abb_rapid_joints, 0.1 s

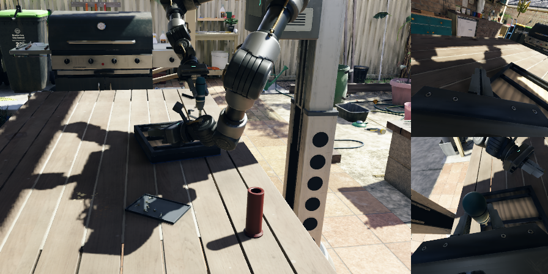R joints 77 27 -123 117 -13 -1 -125, 322 -1 194, -25 73 -64, 95 32 0, 36. L joints 41 43 -119 91 57 -7 -124, 497 201 111, 80 -56 -21, -57 -82 0, 2. Torso joints 865. Base. Camera 453 1439 543, -10 -93 -34, -99 10 2
T_ROB_R: MoveAbsJ [77.3,27.0,-123.1,117.1,-13.5,-1.5,-125.0], vmax, fine, tool0;
T_ROB_R: g_MoveTo 35.9;
T_ROB_L: MoveAbsJ [41.3,43.1,-118.9,91.4,56.9,-7.4,-123.9], vmax, fine, tool0;
T_ROB_L: g_MoveTo 1.9;
Set_torso [864.9];
Set_base [0.0,0.0,0.0];

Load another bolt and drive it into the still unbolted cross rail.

T_ROB_R: MoveAbsJ [77.1,27.1,-123.1,117.0,-13.3,-1.1,-125.1], vmax, fine, tool0;
T_ROB_R: g_MoveTo 0.4;
T_ROB_L: MoveAbsJ [41.2,43.1,-118.9,91.3,57.0,-7.4,-123.9], vmax, fine, tool0;
T_ROB_L: g_MoveTo 3.4;
